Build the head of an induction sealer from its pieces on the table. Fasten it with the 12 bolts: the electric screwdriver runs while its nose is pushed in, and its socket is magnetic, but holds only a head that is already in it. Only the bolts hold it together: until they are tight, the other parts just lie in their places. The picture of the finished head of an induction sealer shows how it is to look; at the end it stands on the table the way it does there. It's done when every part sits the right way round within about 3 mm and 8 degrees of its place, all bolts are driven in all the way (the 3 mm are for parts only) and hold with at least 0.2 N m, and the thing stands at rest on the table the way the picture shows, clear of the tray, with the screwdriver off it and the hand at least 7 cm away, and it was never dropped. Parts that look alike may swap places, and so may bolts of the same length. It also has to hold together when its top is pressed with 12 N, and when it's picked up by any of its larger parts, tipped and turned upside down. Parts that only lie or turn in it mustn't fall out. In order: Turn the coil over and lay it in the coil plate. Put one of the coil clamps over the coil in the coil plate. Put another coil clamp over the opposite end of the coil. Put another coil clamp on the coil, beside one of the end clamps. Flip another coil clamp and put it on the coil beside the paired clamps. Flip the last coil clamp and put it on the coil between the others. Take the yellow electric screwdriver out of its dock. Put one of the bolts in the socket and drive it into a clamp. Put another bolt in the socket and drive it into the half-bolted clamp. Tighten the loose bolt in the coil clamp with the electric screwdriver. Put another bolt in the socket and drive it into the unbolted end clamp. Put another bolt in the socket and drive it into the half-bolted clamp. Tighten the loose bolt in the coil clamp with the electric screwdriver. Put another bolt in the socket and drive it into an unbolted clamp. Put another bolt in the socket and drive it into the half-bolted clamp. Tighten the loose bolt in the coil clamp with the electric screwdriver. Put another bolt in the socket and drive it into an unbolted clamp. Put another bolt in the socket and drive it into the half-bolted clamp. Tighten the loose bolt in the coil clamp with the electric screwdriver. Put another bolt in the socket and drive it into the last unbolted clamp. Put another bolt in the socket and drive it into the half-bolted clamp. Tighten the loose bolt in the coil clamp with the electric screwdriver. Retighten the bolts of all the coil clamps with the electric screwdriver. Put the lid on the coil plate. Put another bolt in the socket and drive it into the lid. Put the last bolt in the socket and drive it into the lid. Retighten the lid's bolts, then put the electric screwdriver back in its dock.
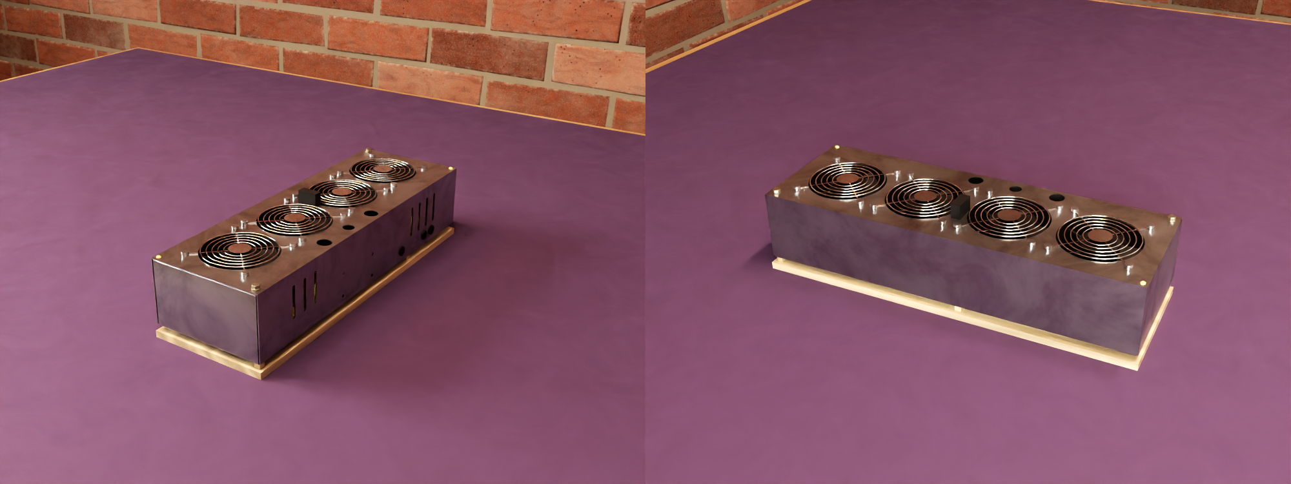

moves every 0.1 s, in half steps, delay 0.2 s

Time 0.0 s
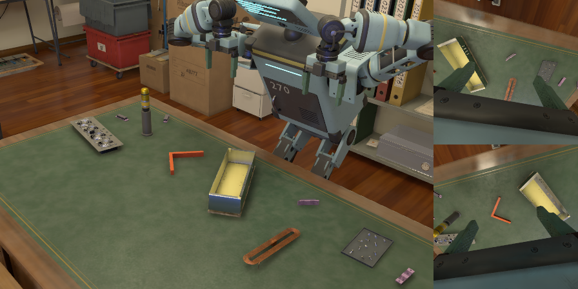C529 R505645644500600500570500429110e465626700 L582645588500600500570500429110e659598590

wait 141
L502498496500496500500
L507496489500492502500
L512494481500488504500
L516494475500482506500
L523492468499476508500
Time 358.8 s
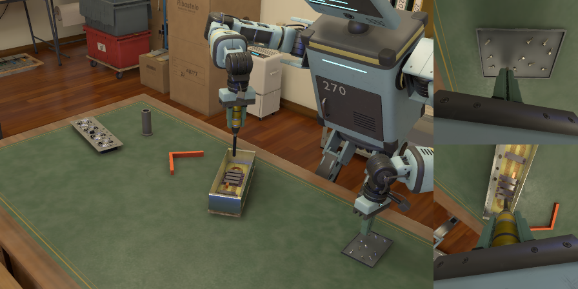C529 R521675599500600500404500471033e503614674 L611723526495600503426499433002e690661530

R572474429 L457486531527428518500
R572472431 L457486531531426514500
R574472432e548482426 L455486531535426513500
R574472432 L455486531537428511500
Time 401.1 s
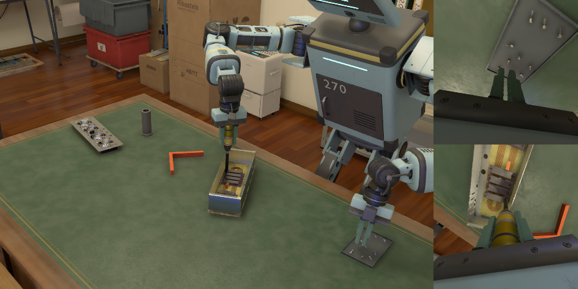C529 R512697608500600501404500470033e500625682 L605723511482596479589507455008e691660530

hold
hold
hold
hold
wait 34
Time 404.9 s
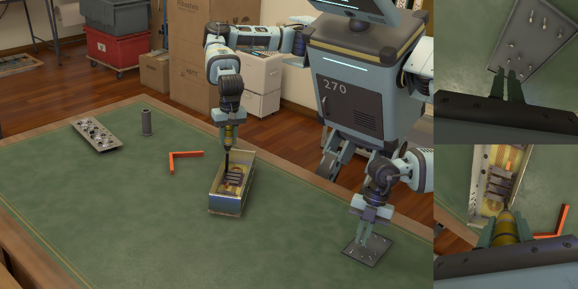C529 R512697608500600501404500471033e500625682 L605723511482596479589507455008e691660530

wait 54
R500496500 L500508500502500498500
R498488500 L500518500504502496500
R498474500 L500524502504502494500
R500460500 L502524502504500496500
R502448500 L502520500
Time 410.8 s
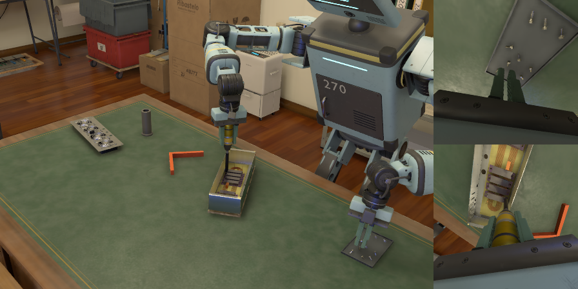C529 R511695608500600500404500471033e500624683 L605726511484597482589506454008e689662530

R502436498e504466504 L502514498502500500503
R500438498 L500506500500502500503
R500452500 L500502500500500500503
R500474500 L500502500500500500496
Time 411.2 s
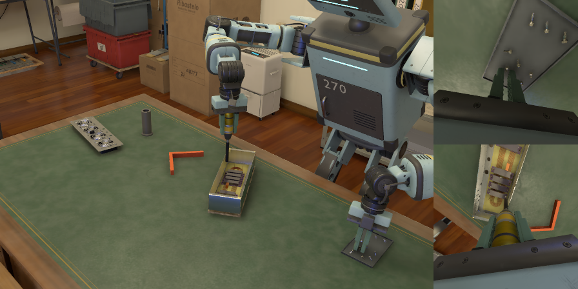C529 R511684608500600500404500471033e500620683 L605729511485597483589506454011e689663531

R500490500 L500502500500500498500
R500498500 L500502500507500492500
L500504500517500485500
L500504498521500482500
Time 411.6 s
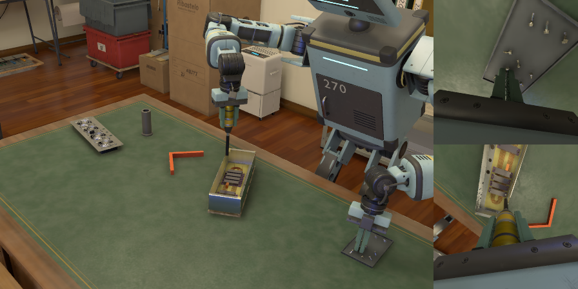C529 R511679608500600500404500471033e501617684 L605730511487598485589505454004e687663530

L500504498521500482500
L500504502515500487500
L502502506
L504502506
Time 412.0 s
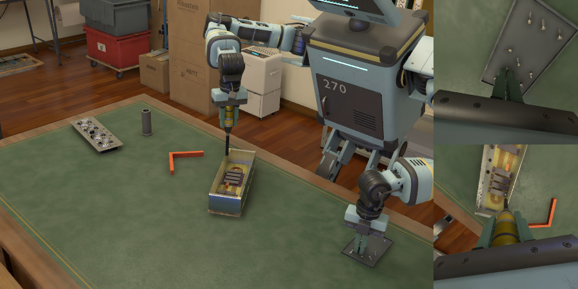C529 R511679608500600500404500471033e501617684 L605730511499600499589500455004e681664529

L504504504
hold
hold
L500504502500500500495
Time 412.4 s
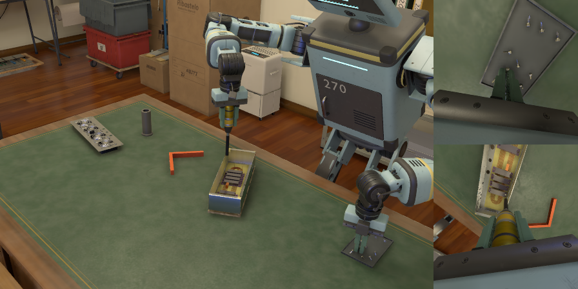C529 R511679608500600500404500471033e501617684 L605730512500600500589500454004e680664529

hold
hold
L500504500
hold
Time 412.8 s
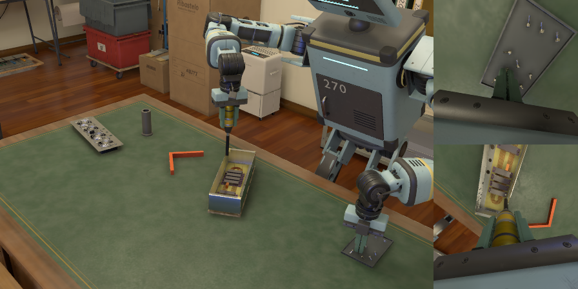C529 R511679608500600500404500471033e501617684 L605730512500600499589500454002e680664529

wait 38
R506496494 L500492500
R513494487 L500476502
R528488474 L491466507504494504500
R545484459 L482468519509486511500
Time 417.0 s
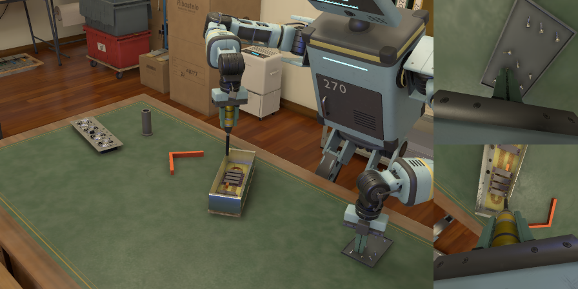C529 R512679607500600500404500471033e501616682 L605729512500600500589500454002e680663529

R560478445 L469476534517474519500
R569474433 L456482547524464528500
R574472428e534480418 L443480558534456531500
R576474428 L437478563540452533500
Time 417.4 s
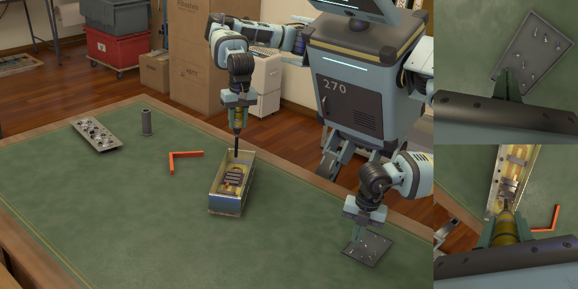C529 R522676597500600500404500471033e505614669 L600723518489599508594513468002e682664530

R574474430 L433476567546452532500
R576476432 L435476567550452530500
R578474432 L435472565552454528500e507530515
R577472434e560484428 L437472565554458524500
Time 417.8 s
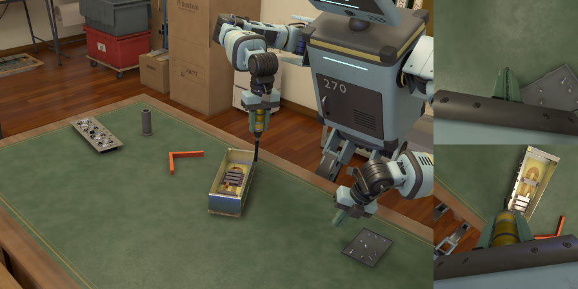C529 R536671583500600501404500471033e511612656 L588718530465590526593536504002e684668532

R569474441 L437470565558462523500
R554480452 L439468567562466523500
R537498467 L441468566565470519500
R520514479 L441466564567474517500
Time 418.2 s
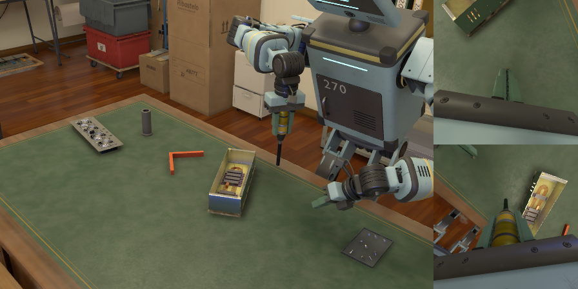C529 R554665568500600501404500471033e526609638 L573711546436563545575538554002e684678538

R509516491 L445470558563480515500
L452474550555486512500
R502500500 L465480539541490509500
L480488527526494506500
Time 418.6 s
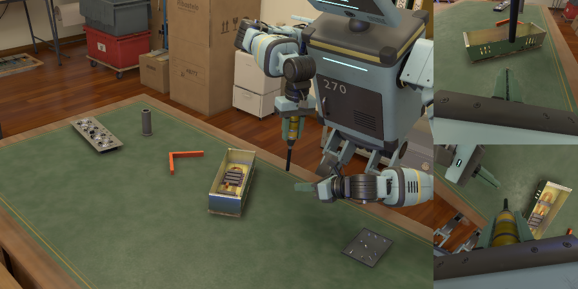C529 R558667564500600500404500471033e529610635 L561704559422530555561512578002e679689546

L491494511514498503500
L496498504
hold
hold
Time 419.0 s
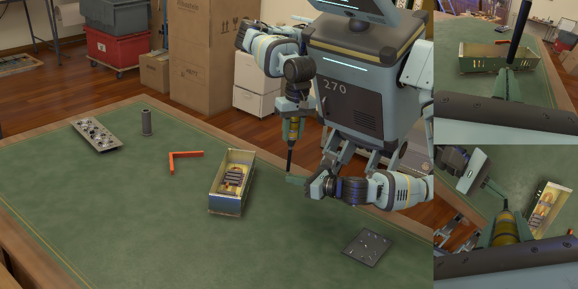C529 R558667564500600500404500471033e529610635 L557702564419518557558500582002e677692549

hold
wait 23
R498504500
R498510500
R498510500
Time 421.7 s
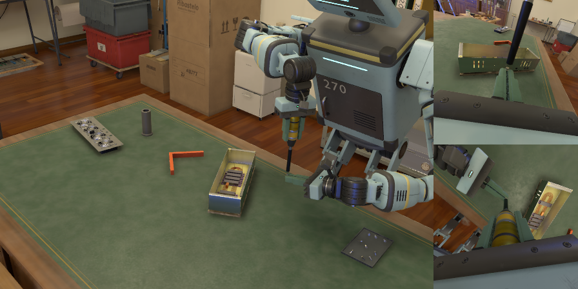C529 R558667564500600500404500471033e528611635 L557702564420518557558500582002e677693549

R498508498
R500506498
R504504498
R504502500
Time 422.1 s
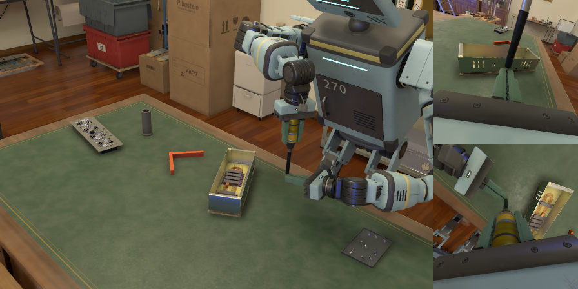C529 R557669563500600500404500471033e528612634 L557702564420518557558500582002e677693549

R500502504
R496502504
R492500501500500498500
R494500498 L500496500
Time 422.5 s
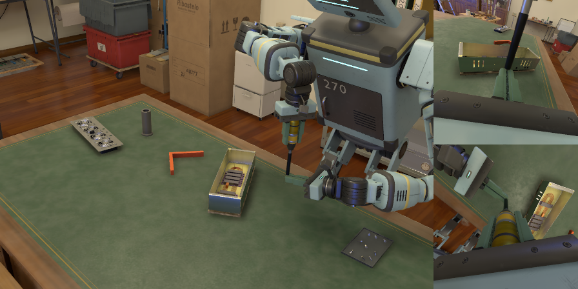C529 R558670563500600500404500471033e528612634 L557702564420518557558500582002e677692549

R496502496
R502502496
R504502498
R502504500
